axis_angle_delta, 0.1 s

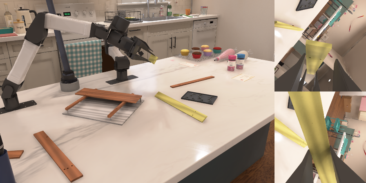R 394 241 961, 70 55 -45, 15 49 86, 31. L 260 341 937, 96 11 -26, 18 49 85, 48. Camera 1176 -420 1209, -75 55 -37, 60 80 -3

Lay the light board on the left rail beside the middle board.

right position: 0.8 0.0 -0.7; rotation: -0.92 -0.05 0.38 2.9; gripper: 2.8
left position: -0.3 -0.3 0.2; rotation: -0.04 0.98 -0.20 0.1; gripper: 4.7
